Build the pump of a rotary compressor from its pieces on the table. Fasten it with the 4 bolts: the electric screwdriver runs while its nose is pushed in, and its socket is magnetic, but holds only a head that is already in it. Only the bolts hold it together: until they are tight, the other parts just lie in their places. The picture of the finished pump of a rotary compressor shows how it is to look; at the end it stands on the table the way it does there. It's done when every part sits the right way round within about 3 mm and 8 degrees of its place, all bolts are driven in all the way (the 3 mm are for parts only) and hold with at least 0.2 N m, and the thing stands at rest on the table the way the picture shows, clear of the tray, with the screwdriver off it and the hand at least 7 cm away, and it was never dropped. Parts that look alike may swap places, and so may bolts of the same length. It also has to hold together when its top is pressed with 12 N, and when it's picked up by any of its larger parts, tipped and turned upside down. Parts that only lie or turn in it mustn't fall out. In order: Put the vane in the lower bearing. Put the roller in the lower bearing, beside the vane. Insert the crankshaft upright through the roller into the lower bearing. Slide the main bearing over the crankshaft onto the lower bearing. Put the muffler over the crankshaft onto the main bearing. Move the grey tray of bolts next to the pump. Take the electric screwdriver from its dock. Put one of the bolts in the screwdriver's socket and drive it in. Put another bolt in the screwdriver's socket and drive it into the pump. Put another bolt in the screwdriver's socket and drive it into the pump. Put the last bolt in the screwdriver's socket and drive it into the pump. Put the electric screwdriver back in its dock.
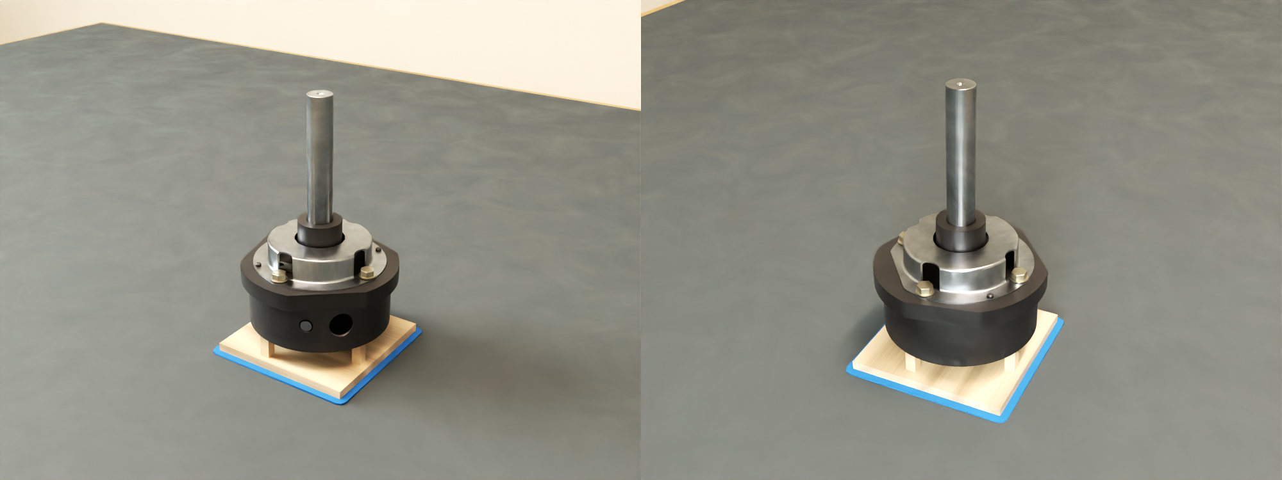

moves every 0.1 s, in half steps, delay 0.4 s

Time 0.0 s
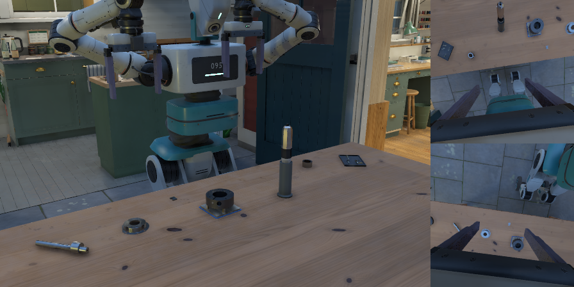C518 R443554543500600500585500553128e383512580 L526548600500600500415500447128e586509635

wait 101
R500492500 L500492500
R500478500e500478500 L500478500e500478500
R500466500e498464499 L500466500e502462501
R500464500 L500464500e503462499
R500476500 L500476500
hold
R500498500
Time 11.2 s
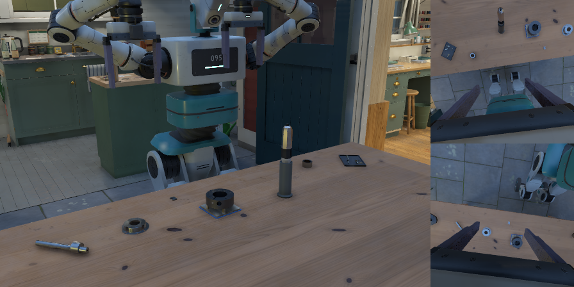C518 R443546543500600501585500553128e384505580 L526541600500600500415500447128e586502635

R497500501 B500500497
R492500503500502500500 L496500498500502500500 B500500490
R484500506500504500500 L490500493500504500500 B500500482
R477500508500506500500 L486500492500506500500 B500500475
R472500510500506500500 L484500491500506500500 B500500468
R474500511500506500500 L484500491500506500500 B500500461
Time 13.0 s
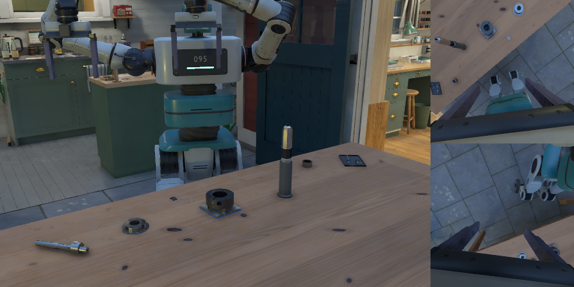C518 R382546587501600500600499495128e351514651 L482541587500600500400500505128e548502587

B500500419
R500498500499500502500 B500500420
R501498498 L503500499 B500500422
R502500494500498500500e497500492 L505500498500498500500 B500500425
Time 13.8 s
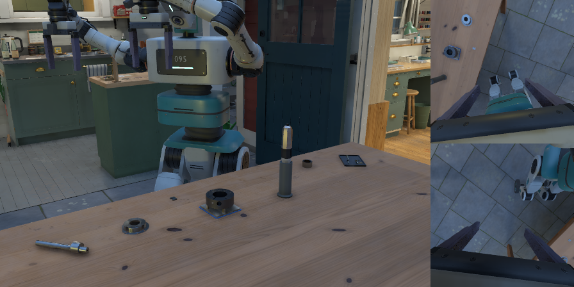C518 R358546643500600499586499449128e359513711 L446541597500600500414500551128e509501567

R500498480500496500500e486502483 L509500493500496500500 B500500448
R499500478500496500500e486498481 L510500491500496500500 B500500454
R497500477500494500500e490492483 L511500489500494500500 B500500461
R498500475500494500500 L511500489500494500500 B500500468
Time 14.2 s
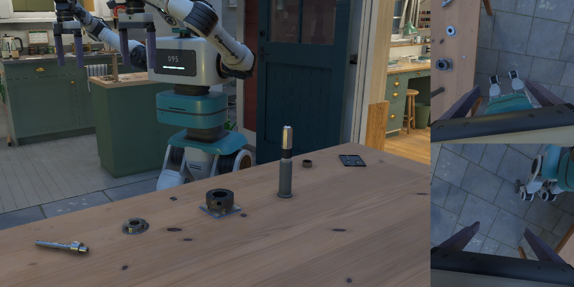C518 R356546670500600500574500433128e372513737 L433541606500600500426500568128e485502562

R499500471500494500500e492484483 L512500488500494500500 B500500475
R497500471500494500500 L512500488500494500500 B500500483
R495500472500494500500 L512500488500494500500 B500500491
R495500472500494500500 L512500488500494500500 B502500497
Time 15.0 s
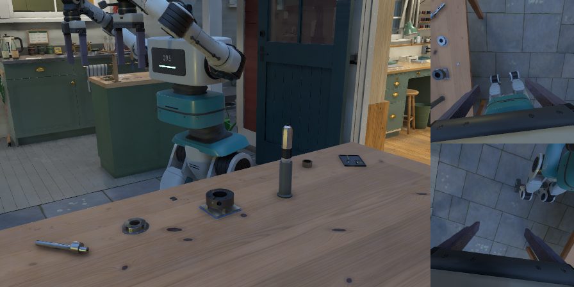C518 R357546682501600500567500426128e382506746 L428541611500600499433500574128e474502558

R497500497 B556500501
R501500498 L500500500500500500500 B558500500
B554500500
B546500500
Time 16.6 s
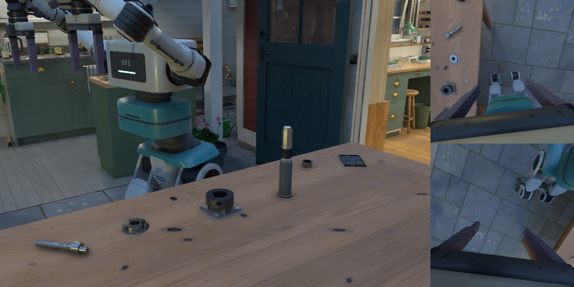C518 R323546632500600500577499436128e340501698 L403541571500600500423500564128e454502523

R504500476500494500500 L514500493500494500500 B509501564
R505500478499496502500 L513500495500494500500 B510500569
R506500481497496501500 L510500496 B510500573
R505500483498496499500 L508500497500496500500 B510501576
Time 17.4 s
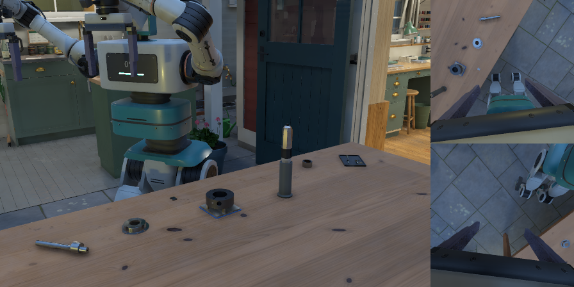C518 R330546574500600500596500473128e323495647 L427541551500600500404500527128e490503523

B512501582
R501500498 B511501581
B511501579
R497498503500502500500 L497498501 B511500577
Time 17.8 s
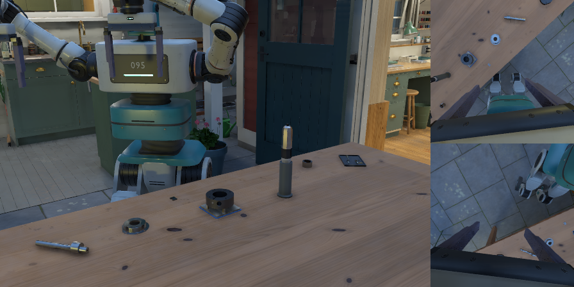C518 R346546540500600501600500499128e322494609 L447541544500600499400500501128e514503533

R494500504 L494498498500502500500 B510500574
R491500507500502500500 L494500498 B510501571
R490500509498502499500 L494500499500504500500e496494500 B509501566
R488500508498504499500 L493500497 B508501561
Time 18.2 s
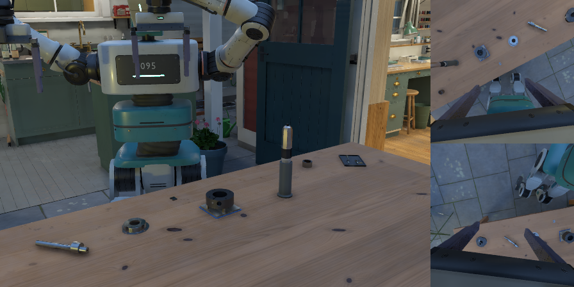C518 R370546513500600500597500525128e329494574 L466541542500600499403500475128e534503548

R483502508500504500500 L489500495500504500500 B508500556
R482500507500504500500 L489500495500504500500 B507500551
R480500507500506500500 L488500493500504500500 B506500544
R477500508500506500500 L488500493500506500500 B505500537
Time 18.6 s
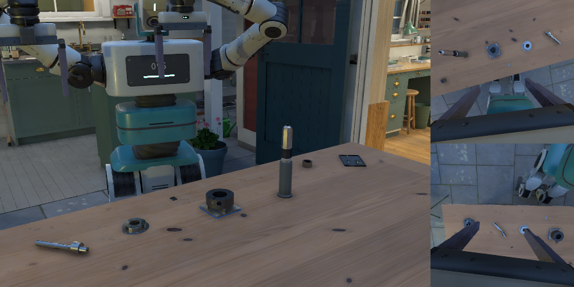C518 R393546496500600500590500544128e340495546 L481541544500600499410499456128e547503564

R475500509500506500500 L488500493500506500500 B505500530
R475500509500506500500 L487500490500506500500 B504500524
R475500509500506500500 L487500490500506500500 B502500516
R473500508500506500500 L486500492500506500500 B501500508
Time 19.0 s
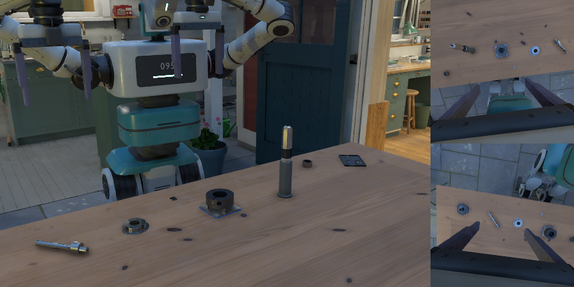C518 R409546487500600500584500555128e349497529 L491541546500600499416500445128e552502576

R470500509500506500500 L484500491500506500500 B504500502
R475500507500506500500 L487500490500506500500 B512500500
R484500502 L493500491500504500500 B519500500
R494502499 L499502493500502500500 B517500500
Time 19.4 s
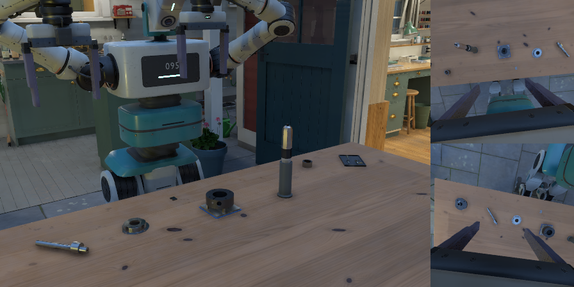C518 R413546485500600500582500557128e351502522 L493541546500600500418500443128e553502580

hold
R496498505 L496498505
R496498505500502500500
R500500500
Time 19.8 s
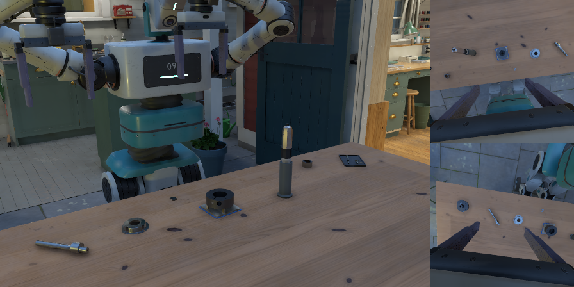C518 R412546481501600500584499554128e352505517 L494541539500600500416500446128e554502573

hold
hold
hold
hold
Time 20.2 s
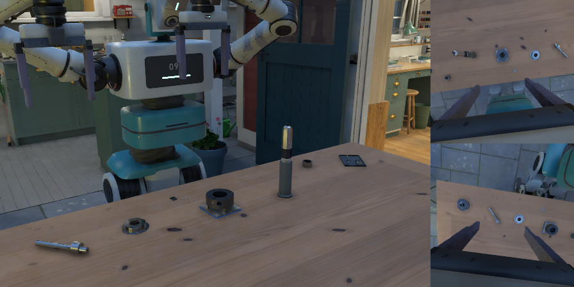C518 R412546481500600500584500554128e352505517 L494540539500600499416500446128e554502573

hold
hold
hold
hold
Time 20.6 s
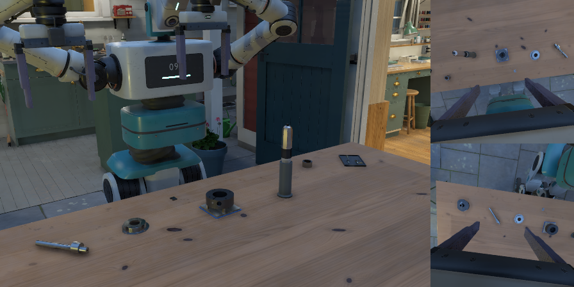C518 R412546481500600500585500553128e352505517 L494541538500600500416500446128e554502573

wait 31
R498502499501502498500
R496506500501506498500
R492510499502512496500
R489514500505518493500e484518506
R489520500506522492500
R489526500507526490500e478534506
R491532501510530487500
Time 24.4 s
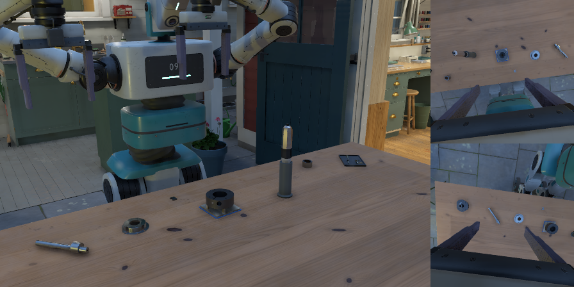C518 R411547481501600501586499552128e351506517 L494541538500600500416500446128e554502573

R497536503513532486500e480548502
R502542505514534487500
R512544507517534486500e487558495
R524548510521534487500
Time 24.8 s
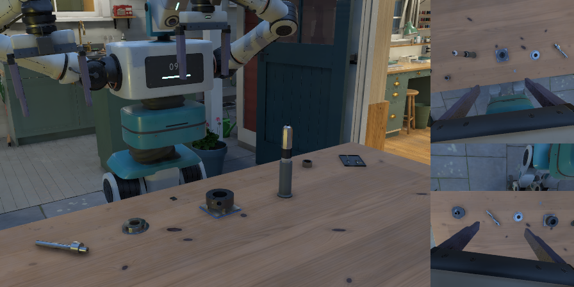C518 R409551481508600504593491537128e347512518 L494541538500600500416500446128e554502573

R534550512523534488500e499564482
R547550511524532489500e508568477
R558548512525530491500e518568468
R565550510526532496500e526566463
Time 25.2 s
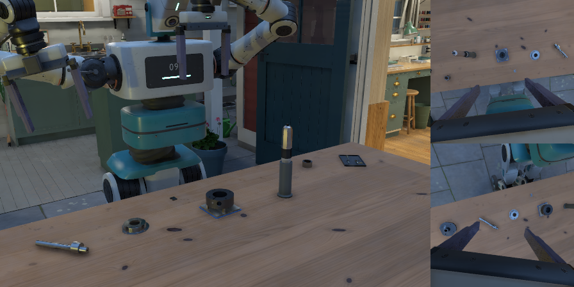C518 R411561482523596513597476506128e343528517 L494541538500600500416500446128e554502573

R574546510526532500500e538558457
R582540511524530504500e546550452
R587534515520528509500e554540449
R591530521519524512500e561528448
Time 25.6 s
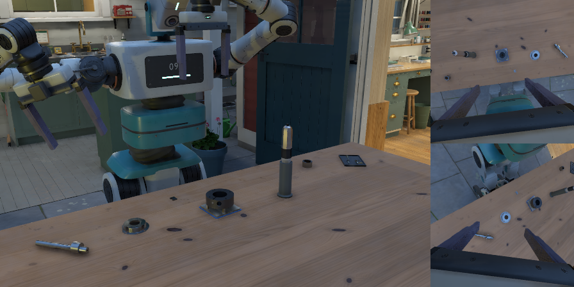C518 R422572485534591524593471477128e346543511 L494540538500600500416500446128e554501573

R591524526515522515500e567516450
R588520529510522517500e570504454
R582520533505520519500e571492456
R574518531500518522500e572482459
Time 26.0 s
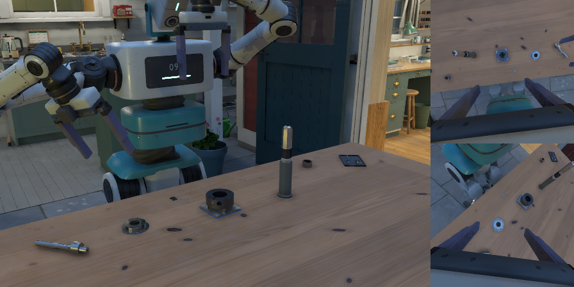C518 R438580487536588531587480455128e355551502 L494541538500600500416500446128e554502573

R566514528497518523500e572474463
R558512527493518521500e568466468
R547512522490518519500e563462475 Le500504500
R539510516485518520500e560458482
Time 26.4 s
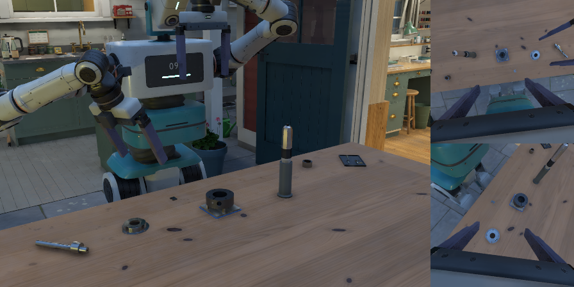C518 R459586494527591533580498439128e375551489 L494541538500600500416500446128e554502573

R532510511484518517500e556454487
R525512508483516514500e547458492
R518510503483516514500e541460496
R513506499485514511500e538462499
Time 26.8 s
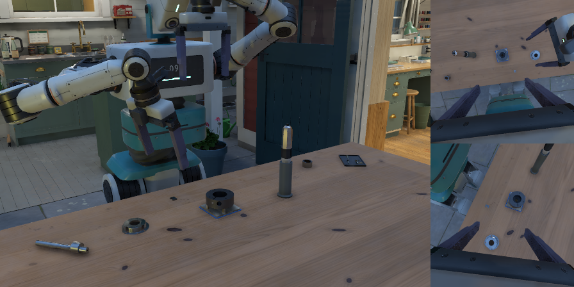C518 R471588500515596524570507429128e391543483 L494540538500600500416500446128e554502573

R510504498485512509500
R506502496487508505500e523472501
R503504497491506505500
R502500496495506502500
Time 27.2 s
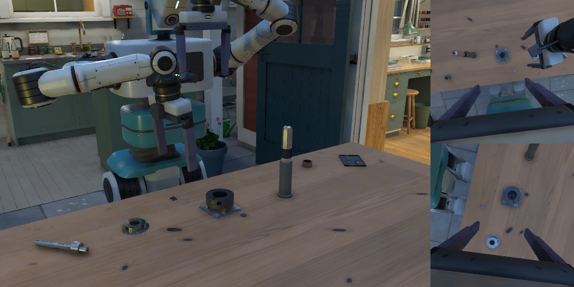C518 R476591501506599511561505421128e399536482 L494541538500600500416500446128e554502573

R501500498497502501500
hold
hold
hold
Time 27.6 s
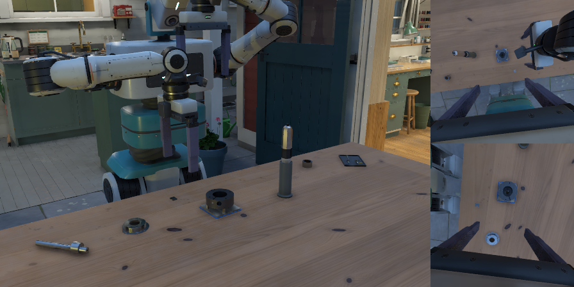C518 R477591501501600501555501416128e404530482 L494541538500600500416500446128e554502573

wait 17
R498502499500500500460 L500502500500500500482
R492502494500500500460 L502508496
R481502488500500500460e480494502 L503518493e505498509
R467502481 L508536491e512494518
R452502475 L515554489e518496523
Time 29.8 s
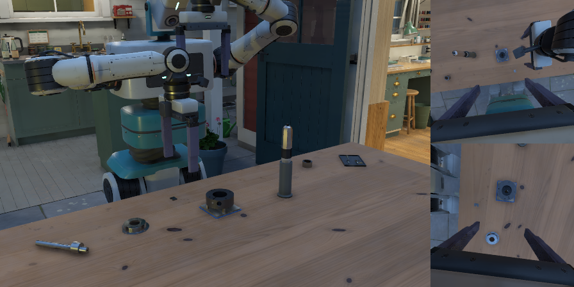C518 R478591500501600500554500416128e405530482 L494541538500600500416500446128e554502573

R436506473500500500460 L521570485
R420512474499500502460 L525580482e526532500
R414522487499500502475 L524588480
R415532505 L526590479
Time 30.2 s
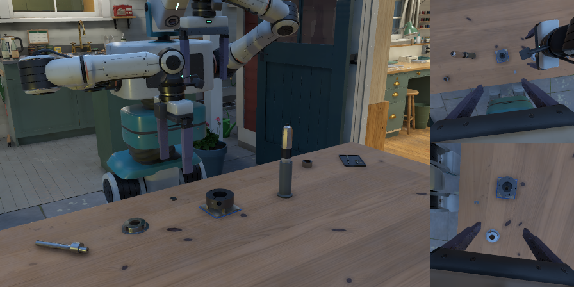C518 R472592497501600500554500416098e396530483 L495547537500600500416500446110e556502576

R419544516 L527590477
R424550524 L529590478
R435558535 L526590479e516544498
R448564545 L526590481
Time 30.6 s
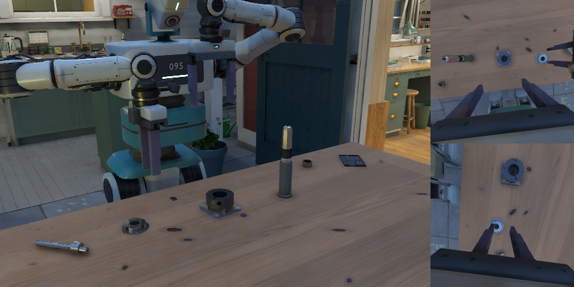C518 R457595493501600500554499416044e382533486 L500562533500600500416500446110e561508576

R472564555 L526592481
R496560561 L523590482
R521548563 L520578483
R541532563e569514460 L517564481
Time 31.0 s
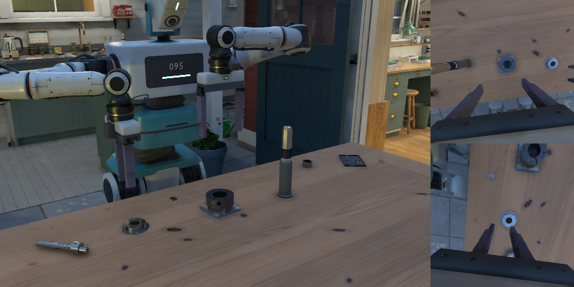C518 R439608500501600500554499416044e363540495 L507585528500600500416500446110e566521574

R558520564 L513544486
R566514565e615516455 L509526493
R572506561 L505514498
R577496554
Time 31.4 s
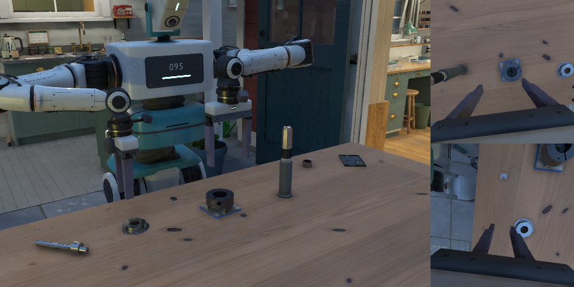C518 R440620513500600500554500416044e371544490 L511604524500600500416500446110e567531573

R572494546
R561496535e587502496 L500498500
R542496524
R526496515 L500500500500502500500
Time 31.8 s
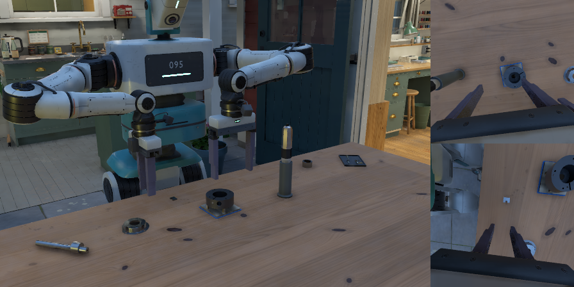C518 R453622525500600499554500416044e391547483 L513609522500600500416500446110e568532573

R515498506 L500500500
hold
R500500500501500498500
hold
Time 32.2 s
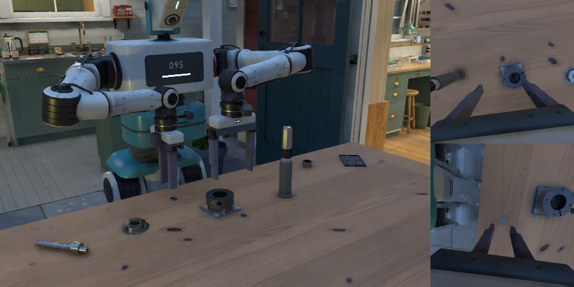C518 R466621534500600500554500416044e414548482 L513609522500600500416500446110e568532573

hold
hold
hold
hold
